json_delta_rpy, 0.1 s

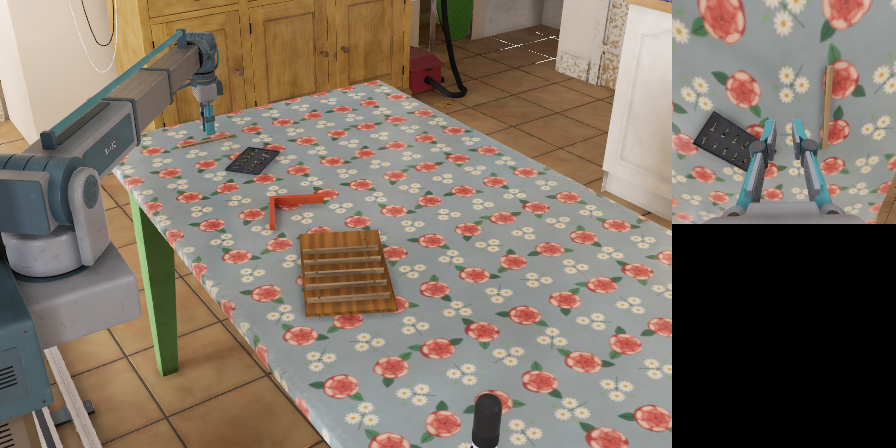R 607 673 76, 0 0 -100, 12 99 0, 20. Base. Camera -121 -1232 914, 44 75 -50, 86 -52 -2

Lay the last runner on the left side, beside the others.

{"arm": {"position": {"x": -0.1, "y": 13.7, "z": -0.1}, "rotation": {"roll": -0.1, "pitch": 0.0, "yaw": 0.4}}}
